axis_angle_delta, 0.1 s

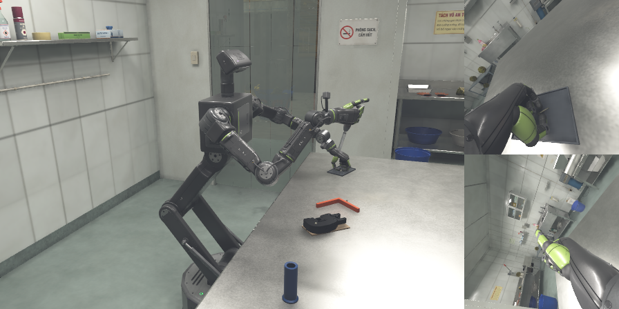R 595 26 454, 21 95 24, 96 -15 -22, 0, tips 66 95 80, 22 47 77, 5 45 76, -12 44 75, -29 47 75. L 518 440 -1, 4 0 -100, -100 2 -4, 3, tips 18 -34 106, 18 -60 108, 6 -44 74, -10 -40 66, -21 -39 60. Base. Camera 695 -1679 749, -35 89 -30, 93 36 -2

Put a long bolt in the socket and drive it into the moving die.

right position: 0.0 0.0 0.0; rotation: -0.89 0.46 -0.01 0.2; thumb: -0.2 0.1 0.0; index: 0.0 0.0 -0.3; middle: 0.0 0.1 -0.3; ring: 0.0 0.1 -0.3; little: 0.0 0.0 -0.2
left position: 0.0 0.0 -0.3; rotation: 0.14 0.90 -0.41 0.1; gripper: 0.4; thumb: -0.1 0.0 0.1; index: -0.1 -0.1 0.1; middle: 0.0 0.0 0.0; ring: 0.0 0.0 0.0; little: 0.0 0.0 0.0
base: 0.0 0.0 0.0
